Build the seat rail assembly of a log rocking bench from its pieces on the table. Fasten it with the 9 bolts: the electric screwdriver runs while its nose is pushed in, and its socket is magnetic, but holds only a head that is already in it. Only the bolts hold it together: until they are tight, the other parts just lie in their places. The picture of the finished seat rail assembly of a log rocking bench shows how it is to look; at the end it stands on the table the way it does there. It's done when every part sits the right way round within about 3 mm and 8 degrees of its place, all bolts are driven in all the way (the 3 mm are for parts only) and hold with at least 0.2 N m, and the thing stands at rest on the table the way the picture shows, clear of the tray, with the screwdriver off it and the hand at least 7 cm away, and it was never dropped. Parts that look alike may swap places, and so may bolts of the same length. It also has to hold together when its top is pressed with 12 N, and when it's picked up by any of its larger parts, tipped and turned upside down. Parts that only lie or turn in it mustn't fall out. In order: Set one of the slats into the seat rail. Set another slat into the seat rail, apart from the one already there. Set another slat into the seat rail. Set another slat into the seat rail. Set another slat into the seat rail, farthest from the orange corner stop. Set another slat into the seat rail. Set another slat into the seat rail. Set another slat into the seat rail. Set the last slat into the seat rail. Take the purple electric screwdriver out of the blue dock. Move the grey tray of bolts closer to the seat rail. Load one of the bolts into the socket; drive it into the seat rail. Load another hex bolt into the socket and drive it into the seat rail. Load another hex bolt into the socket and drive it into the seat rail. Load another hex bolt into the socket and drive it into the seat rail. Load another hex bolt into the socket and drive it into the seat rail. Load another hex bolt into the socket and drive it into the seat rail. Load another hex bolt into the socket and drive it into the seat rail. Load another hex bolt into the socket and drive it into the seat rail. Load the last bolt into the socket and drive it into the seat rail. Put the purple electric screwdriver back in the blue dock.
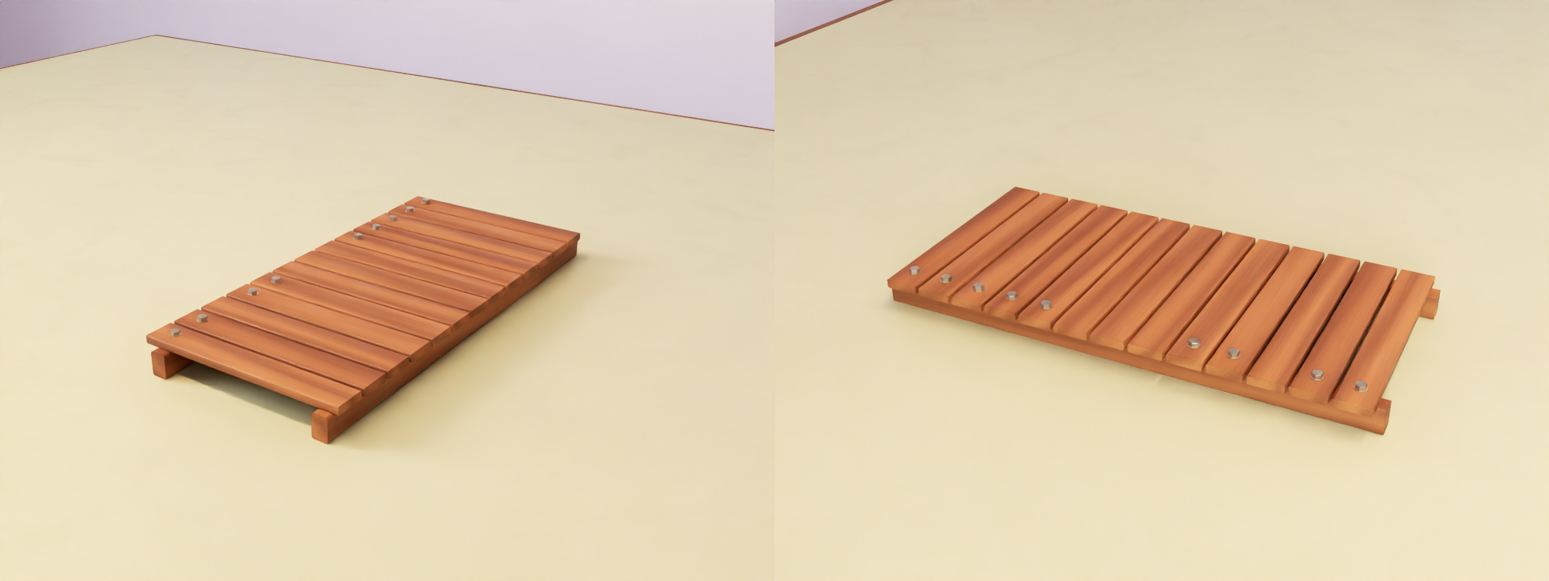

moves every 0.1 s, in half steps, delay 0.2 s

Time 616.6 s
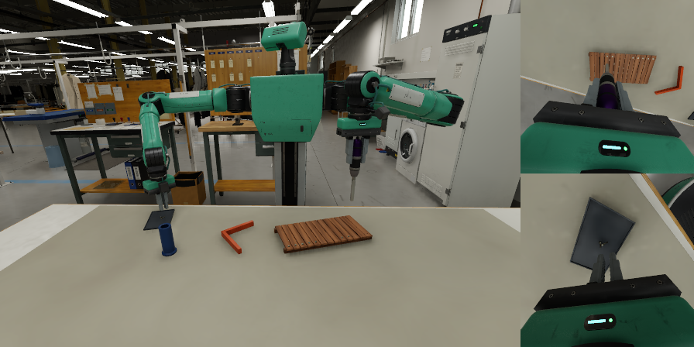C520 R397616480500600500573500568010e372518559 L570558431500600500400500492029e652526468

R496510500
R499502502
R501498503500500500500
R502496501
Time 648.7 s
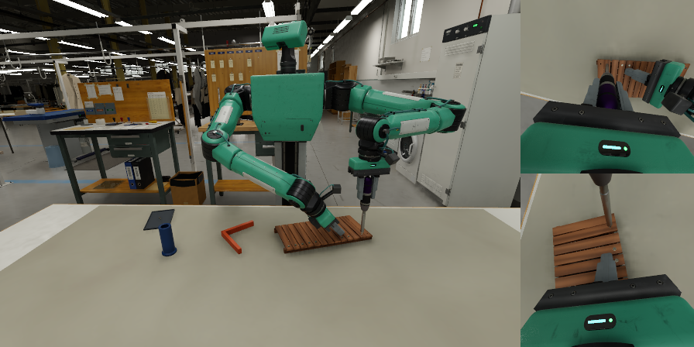C520 R565621434566574512517500401000e457552481 L582589433501600499400501492029e663533478

hold
hold
hold
hold
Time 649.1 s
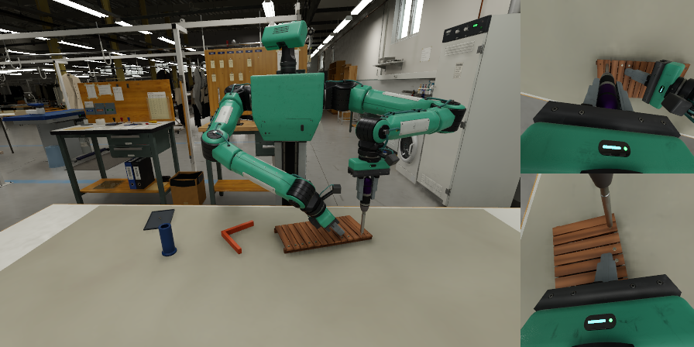C520 R565621434566574512517500401000e457552481 L582589433501600500400501492029e663533478

hold
hold
hold
hold
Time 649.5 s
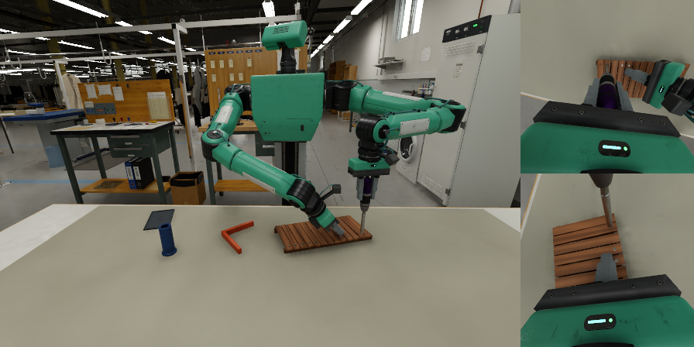C520 R565621434566574512517500401000e457552481 L582589433501600500400501492029e663533478

hold
L496500502
L496506502
L496510502
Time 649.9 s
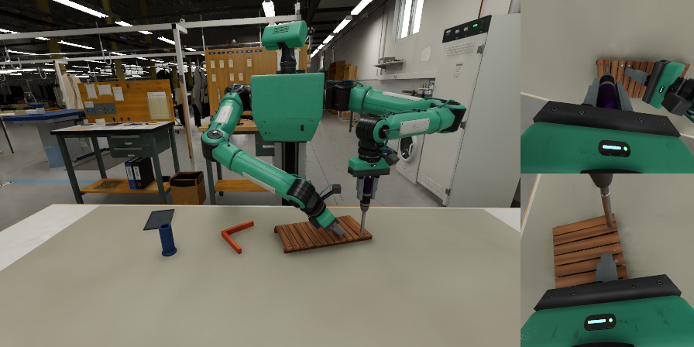C520 R565621434566574512517500401000e457552481 L582589433501600499400501492029e663533478

L499508502
L499510502
hold
hold
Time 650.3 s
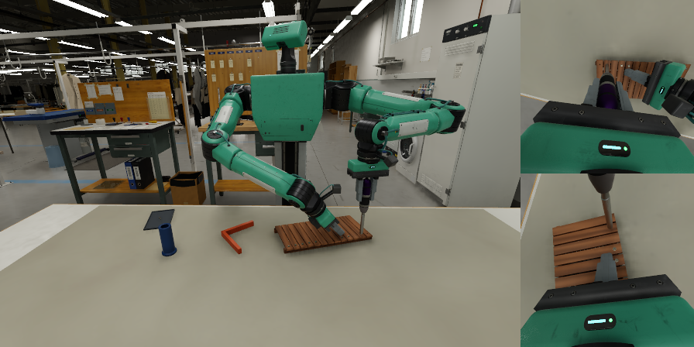C520 R565621434566574511517500401000e457552481 L581591433501600499400501492029e662533478

L501506503
L501508503
hold
L499508502
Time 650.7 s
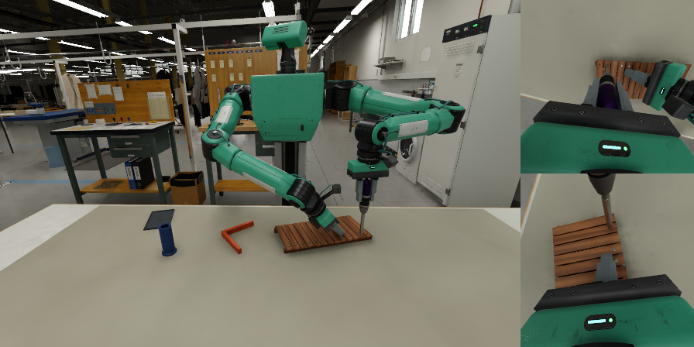C520 R565621434566574511517500401000e457552481 L581591433501600499400501492029e662534478

hold
hold
L501508503
hold
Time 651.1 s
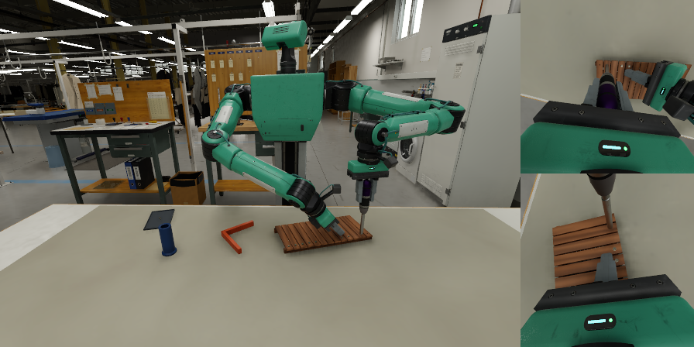C520 R565621434566574511517500401000e457552481 L581591433501600499400501492029e662534478

hold
L499508502
hold
hold
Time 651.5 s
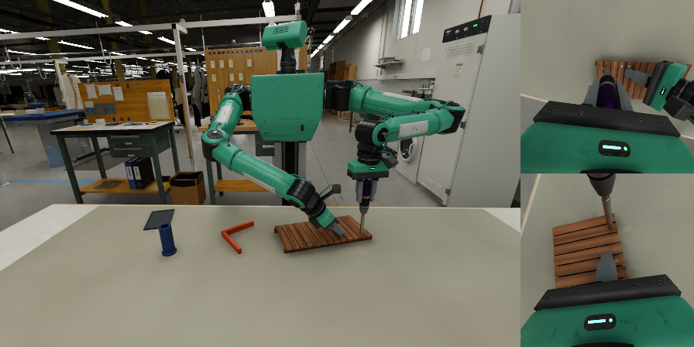C520 R565621434566574511517500401000e457552481 L581591433501600499400501492029e662534478

L501508503
L501510503
hold
hold
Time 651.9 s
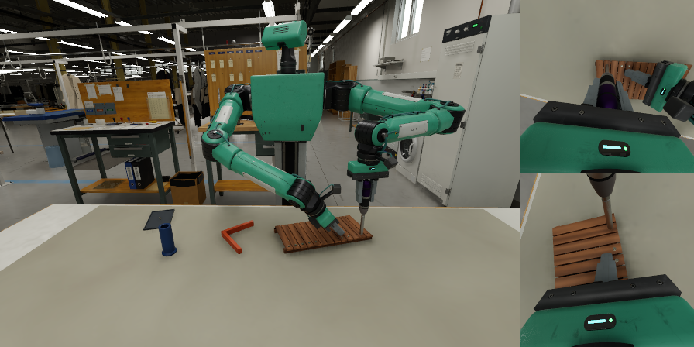C520 R565621434566574511517500401000e457552481 L581592433501600499400501492029e662534478

hold
hold
hold
hold
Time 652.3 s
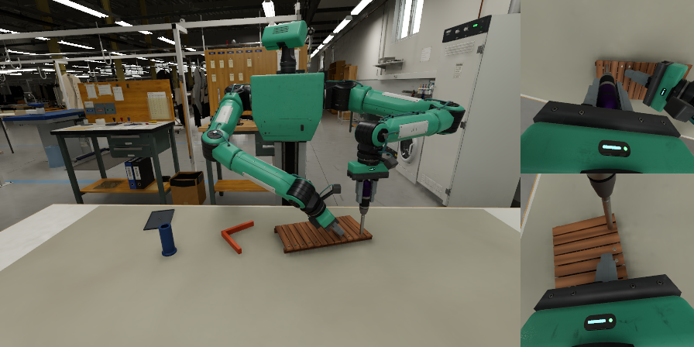C520 R565621434566574511517500401000e457552481 L581592433501600499400501492029e662534478

L499510502
hold
hold
L501508503499500502500
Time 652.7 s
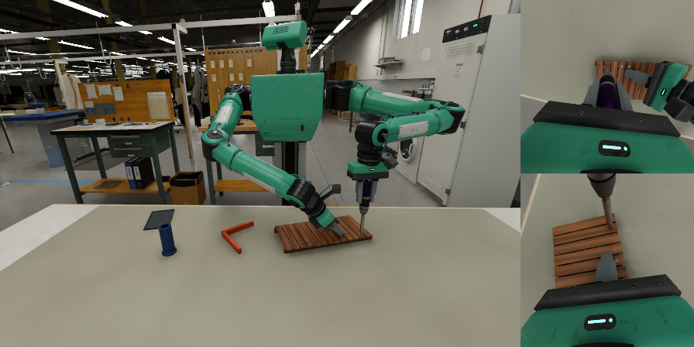C520 R565621434566574511517500401000e457552481 L581592433501600500400501492029e662534478

hold
hold
L499510502
hold
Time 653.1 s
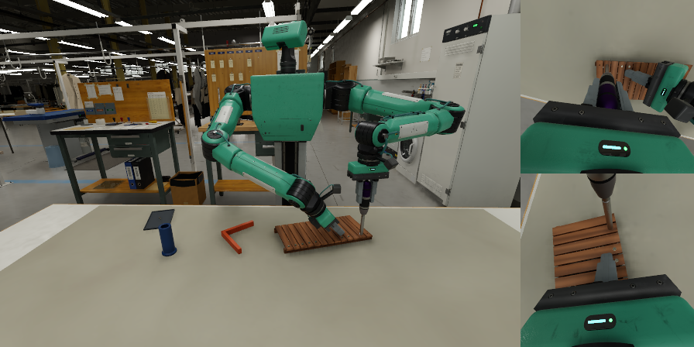C520 R565621434566574511517500401000e457552481 L581592433501600499400501492029e663534478

hold
hold
hold
hold
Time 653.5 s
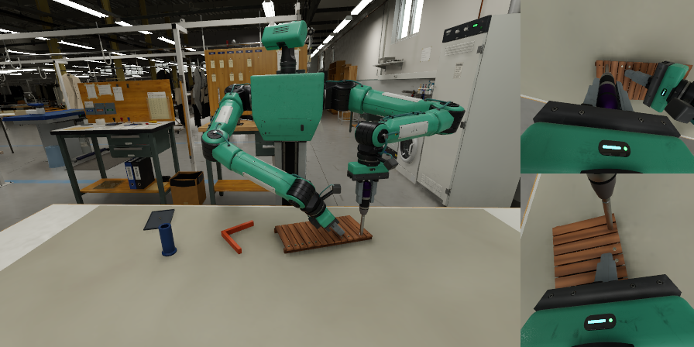C520 R565621434566574511517500401000e457552481 L581592433501600499400501492029e662534478

hold
hold
hold
hold
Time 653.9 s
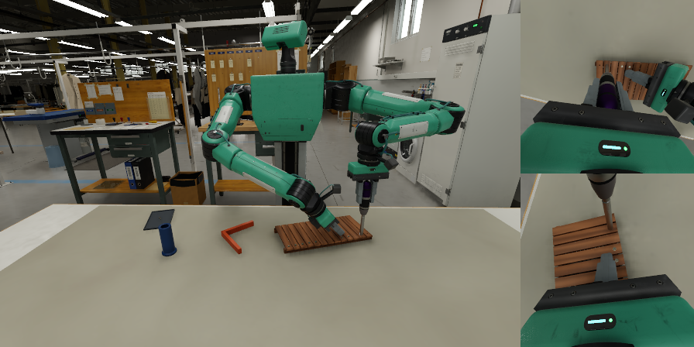C520 R565621434566574511517500401000e457552481 L581592433501600499400501492029e663534478

hold
hold
Le471644531
L499506502
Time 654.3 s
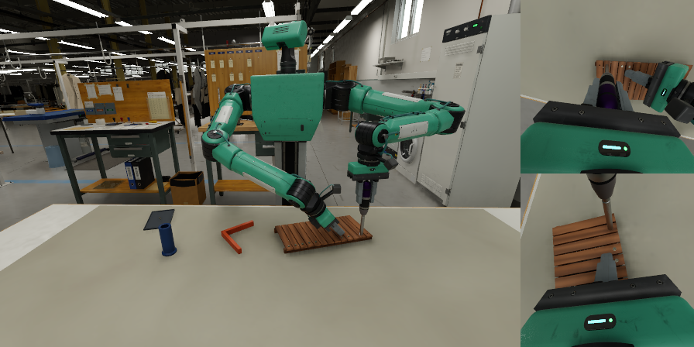C520 R565621434566574511517500401000e457552481 L581592433501600499400501492029e663534478

L502504504
R498508503 L503498502
L499492502
L499490502
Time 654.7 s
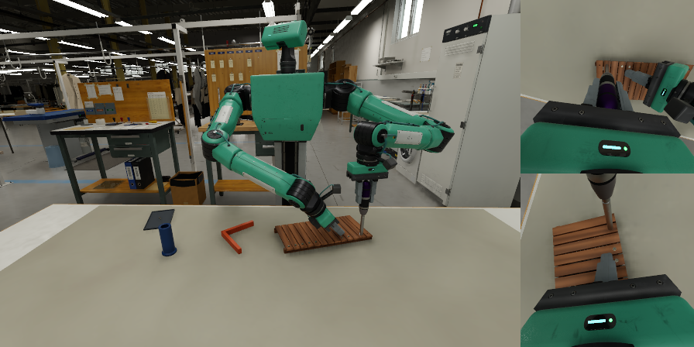C520 R565621434566574511517500401000e457552481 L581592433501600499400500492029e659551482

L499486502
L498476503
L498468503
L499468502
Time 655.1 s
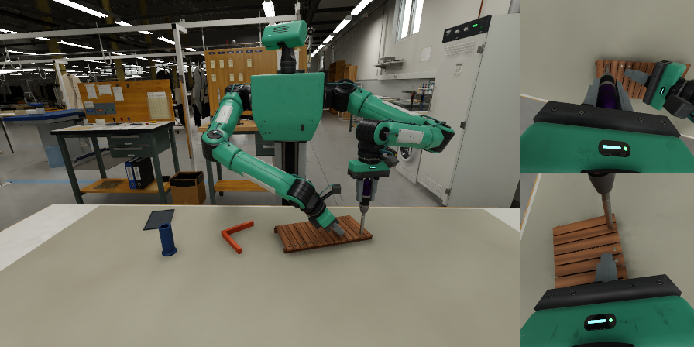C520 R565621434566574512517500401000e457552481 L581590433500600499400500492029e659551482

L499480502
hold
hold
hold
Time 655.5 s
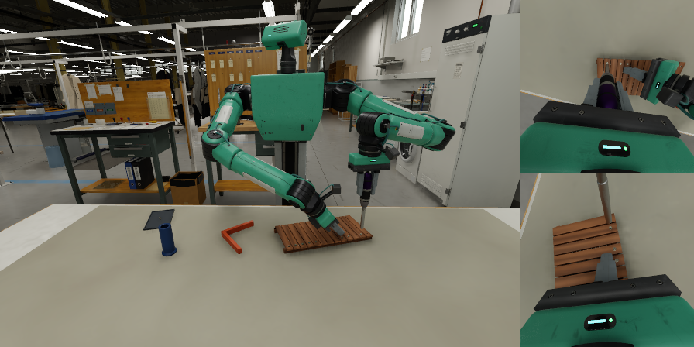C520 R565621434566574512517500401000e457552481 L581585434500600499400500492029e659549481

hold
hold
hold
hold
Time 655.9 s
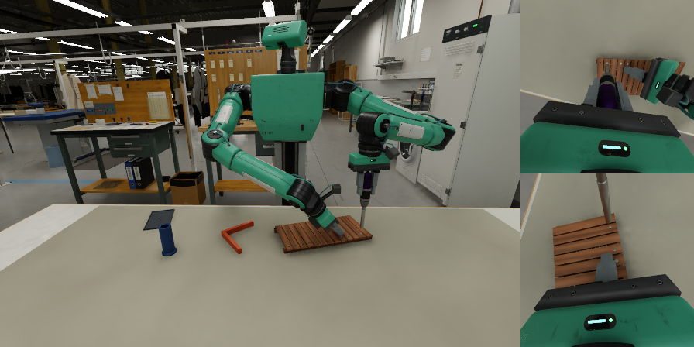C520 R565621434566574512517500401000e457552481 L581585433500600499400500492029e659549481

hold
R498502503 L499492502
R498492503 L500484500
R495476504 L499476502
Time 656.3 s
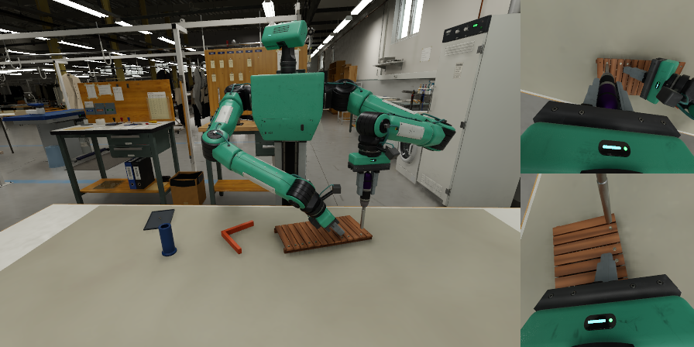C520 R565621434566574512517500401000e457552481 L581585434500600499400500492029e659549481

R489456503 L498470503e501480491
R475442503499502502500 L498466503e504468490
R458436507500504504510 L499462502
R435444514502508508500 L499460502e502470489
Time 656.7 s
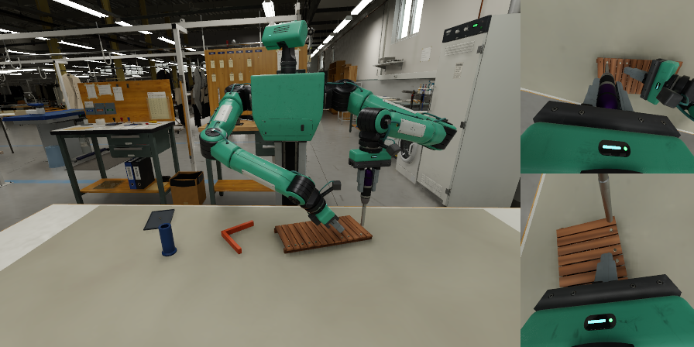C520 R564615435566575512517501401000e453546480 L581581433500600499400500492029e660545479

R415462523504508509500 L498456503e503462488
R402476529504510509500 L498452503
R397484533503510511500 L498450503e500466488
R396490534504512512500e420458526 L499454502e502460489
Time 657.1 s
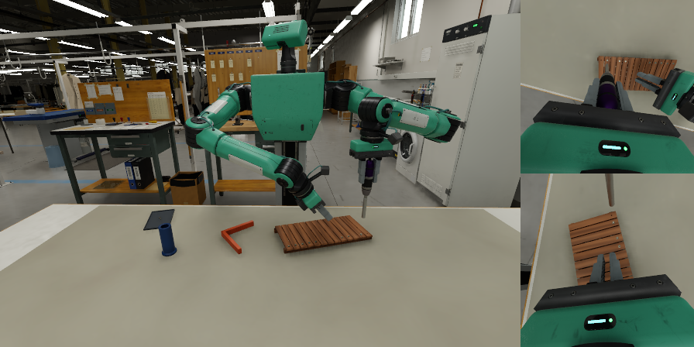C520 R549605437562578509511502401010e437536481 L581573433500600499400500492029e660539477

R396492534506512513500 L499456502
R395492533506512513500 L501462503e498474492
R393494535506514513500 L498466503
R393494535503514514500 L498470503e499476494
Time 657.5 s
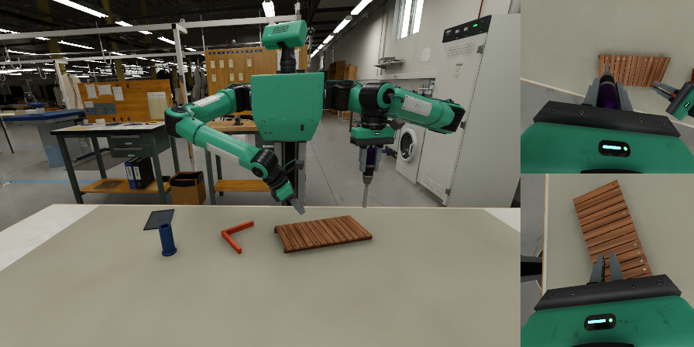C520 R528603444555583506502506400010e420527488 L581564433500600499400500492029e661532476

R396492534503514514500 L498476503e499474494
R396492534505516515500 L501482503
R396494534507518516500e443466550
R396492532505518515500
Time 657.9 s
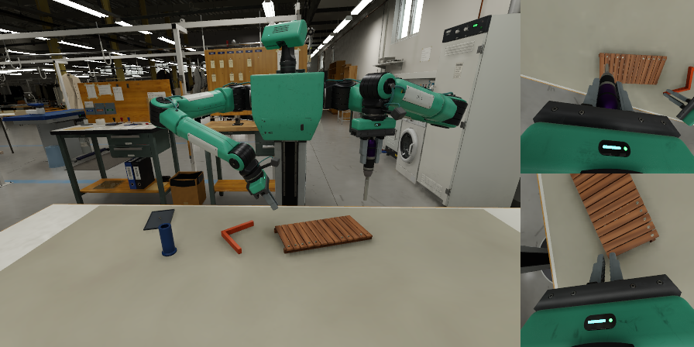C520 R505602451547588502490508401010e405519499 L581559433500600499400500492029e661527475

R396494532505518515500
R396496534505518515500
R397492533505518515500e454474559
R396492534505518515500 Le496506495
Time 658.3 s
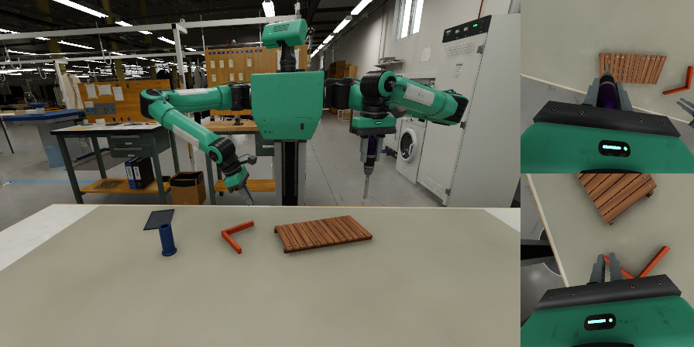C520 R483601458538593500476510404010e393513511 L581558433500600499400500492029e661526476

R396490534505520515500e459478566
R397494537505520515500
R396488532505520515500
R396494534506520513500
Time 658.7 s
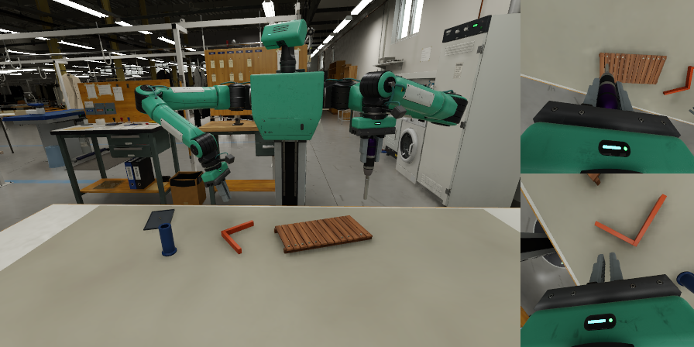C520 R461600465528596498461509408010e383508526 L581558433500600499400500492029e661527475

R399494534504520512500e472492567
R399492534503518514500
R400490532503518514500
R398492535504520512500e479520576
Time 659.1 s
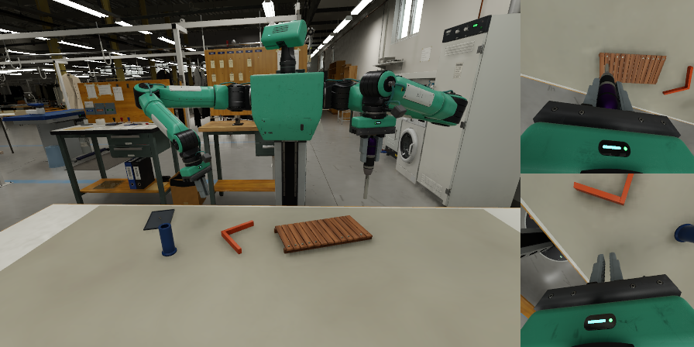C520 R440598471519598498447508415010e376507543 L581558433500600499400500492029e661526475

R396490534504520512500
R395492536504518512500
R399492534503516511500
R399494534502516508500
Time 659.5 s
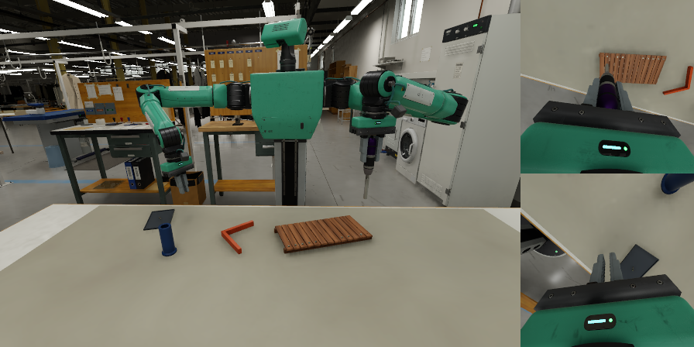C520 R417597478510599498435505424010e372510560 L581558433500600499400500492029e661526476

R399496534502516508500
R407506532502514508500
R422520527502512508500
R446534518503508507500
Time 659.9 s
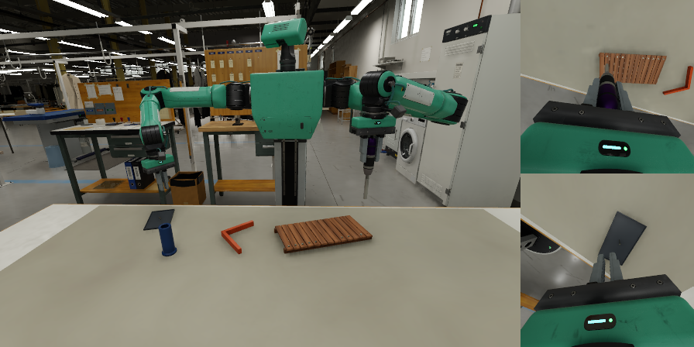C520 R396596485504600499427502432010e371512573 L581558433500600499400500492029e661526476

R475542510
R493532503499502502500
R502514501
hold
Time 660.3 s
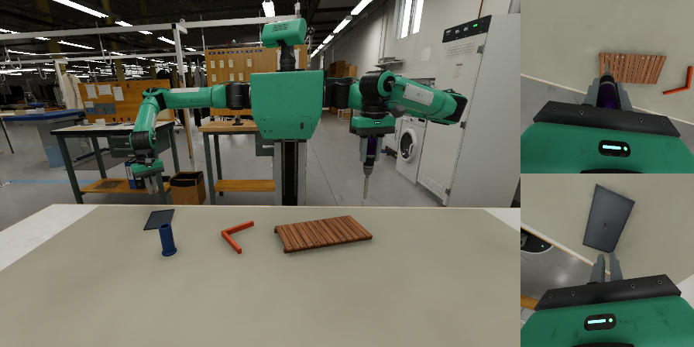C520 R386604488501600501423501436010e371514573 L581558433500600499400500492029e661526476

hold
R501498503
hold
hold
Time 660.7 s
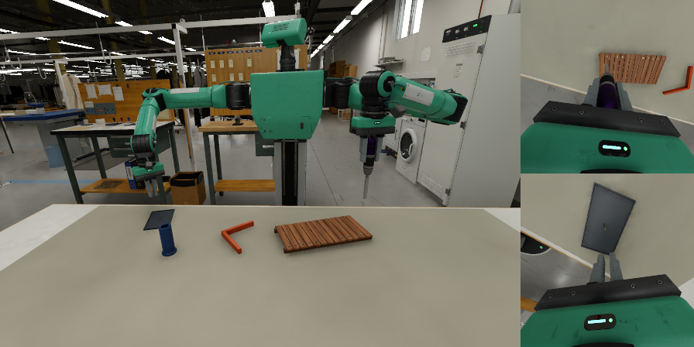C520 R386605488500600500423500436010e371514573 L581558433500600499400500492029e661526476

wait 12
R503498499500506500500
R504502498500524500500
R506504494502544501500
R509506494502560501500
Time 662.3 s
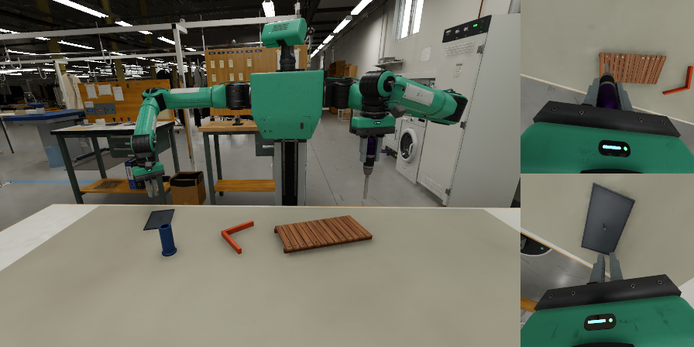C520 R386605488501600500418500442010e371514573 L581558433500600499400500492029e661526476

R510506492500570500500
R510506492500576500500
R509506494500576500500
R509506494499576502500e501496479
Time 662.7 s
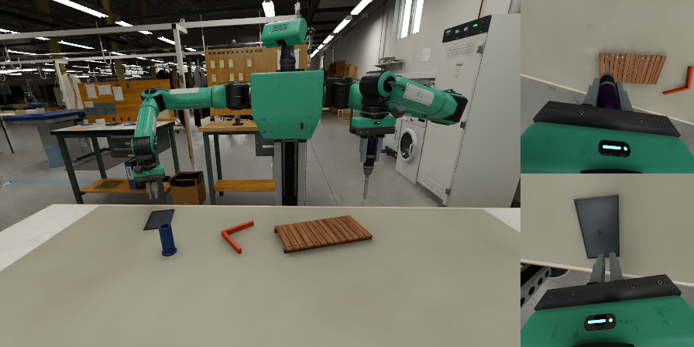C520 R388607486501600501401501488010e371514570 L581558433500600499400500492029e661526476

R509506494499576502500
R509506494500576500500 L501498503
R508506495500578500500
R507504493500576500500
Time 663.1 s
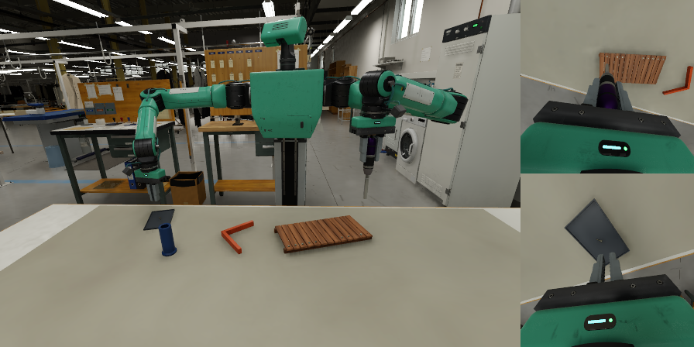C520 R390609485501600500409500543010e371514567 L581558433500600499400500492029e661525476

R508504495500576500500
R508504495500576500500
R508504495502578501500e501498479
R508506495502578501500
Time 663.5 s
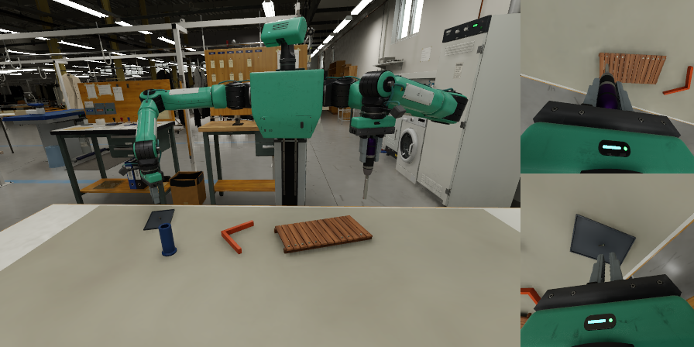C520 R391610483501600500446500584010e371515565 L581558433500600499400500492029e661525476

R507506493499576502500
R509508494499576502500
R508506495500576500500
R508508495500576500500e502500482
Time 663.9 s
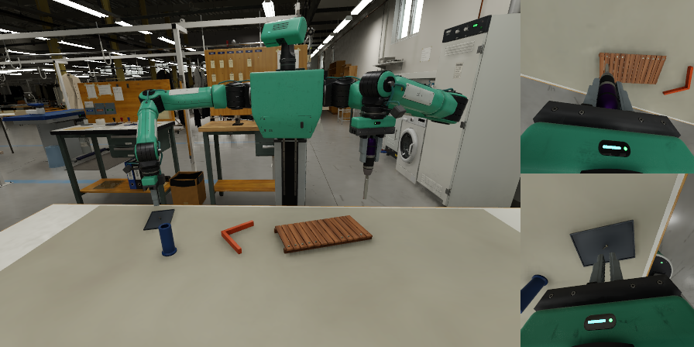C520 R392612481500600500500500600010e372515563 L581558433500600499400500492029e661525476

R506508494500576500500
R506510494500572500500
R505514496500566500500
R504516498500548500500
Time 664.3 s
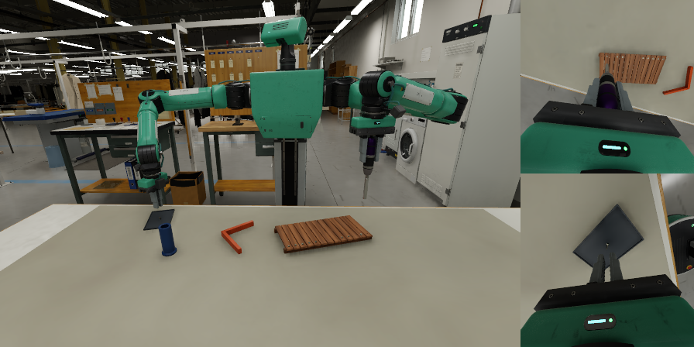C520 R393614480500600500546500589010e372516561 L581558433500600499400500492029e661525476

R504514500500528500500
R503508499
hold
R501498503
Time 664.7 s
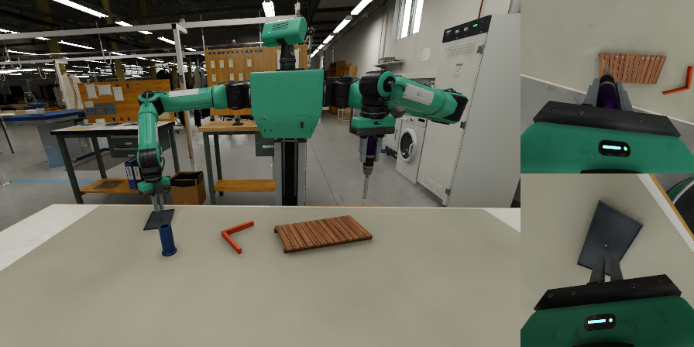C520 R394617479500600500571500570010e372517558 L581558433500600499400500492029e661525476

hold
hold
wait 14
R503510499499502502500
R504528498e503502476
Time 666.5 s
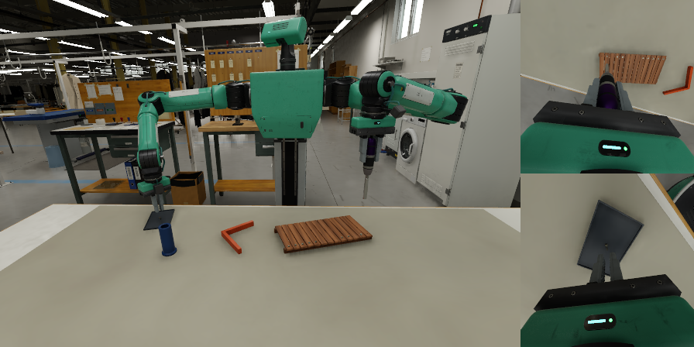C520 R394617479500600500571500571010e372517558 L581558433500600499400500492029e661525476

R504536500
R503530499
R502520501
R501508503
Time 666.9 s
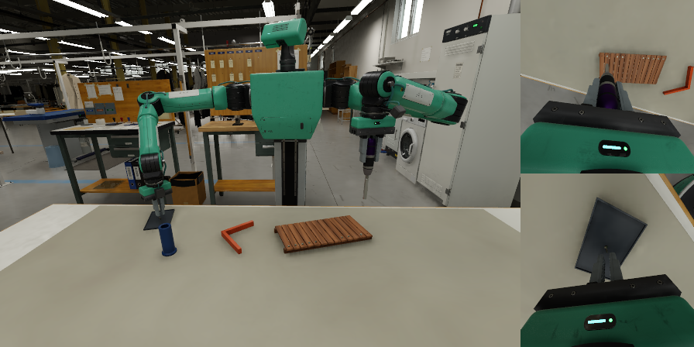C520 R394623479500600500571500570010e373518555 L581558433500600499400500492029e661526475

hold
hold
hold
hold
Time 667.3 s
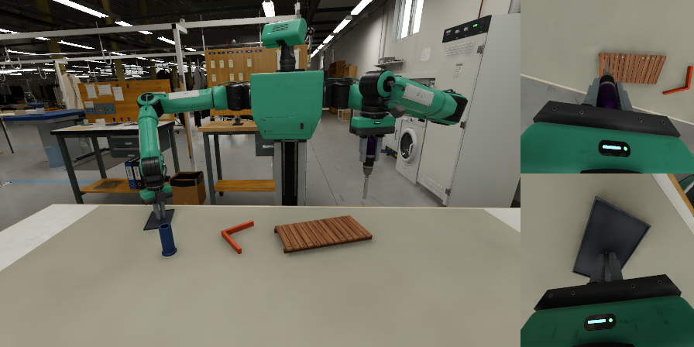C520 R394625479500600500571500570010e373519554 L581558433500600499400500492029e661526475

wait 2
R502500501
R502504501
R502506501
R502506501
hold
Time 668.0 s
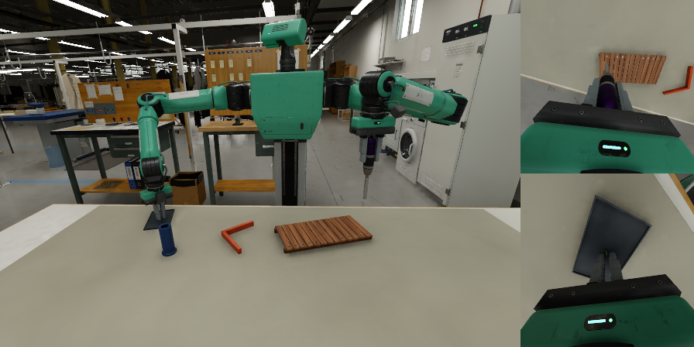C520 R395626479500600500571500570010e373519554 L581558433500600499400500492029e661526476

hold
R499498502500502500497
hold
R501500503
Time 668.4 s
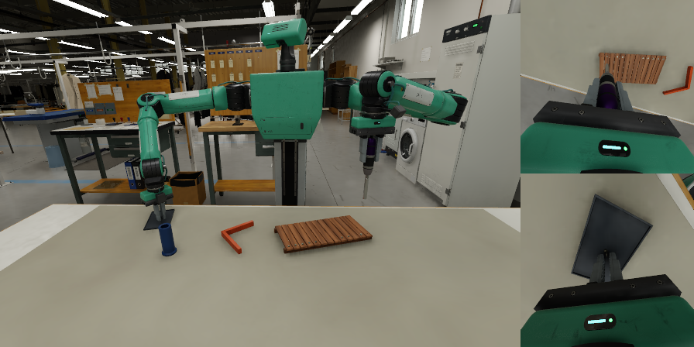C520 R394627479500600500572500570004e373519553 L581558433500600499400500492029e661526476

R500500504
R499498506
R496498507
R496498507
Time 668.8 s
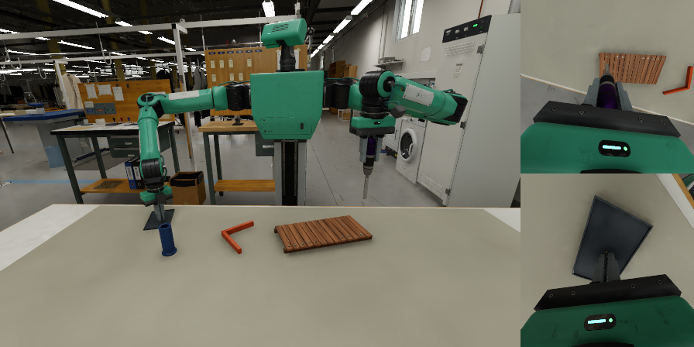C520 R394627479500600500572500569004e373520554 L581558433500600499400500492029e661526476

hold
R501500503
hold
R501502503
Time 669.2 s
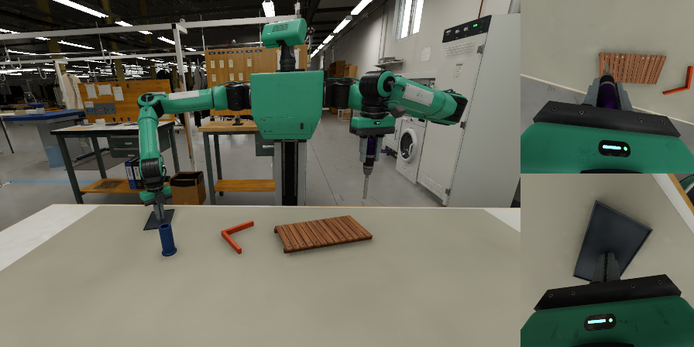C520 R393627480500600500572500569004e373520554 L581558433500600499400500492029e661526476

hold
R502498501
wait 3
R501498503
hold
hold
R502498501500500500497
hold
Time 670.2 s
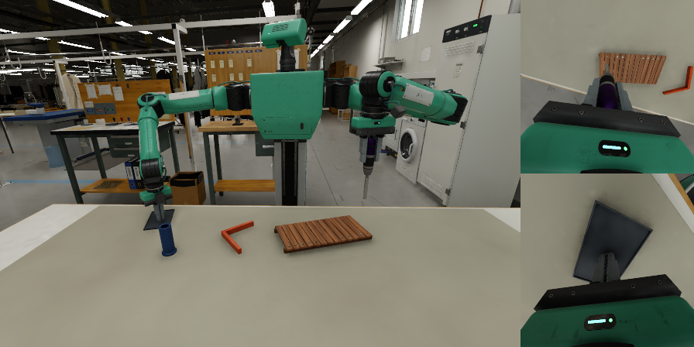C520 R393627480500600500572500569004e373520554 L581558433500600499400500492029e661526475

hold
hold
hold
R501498503500500500504
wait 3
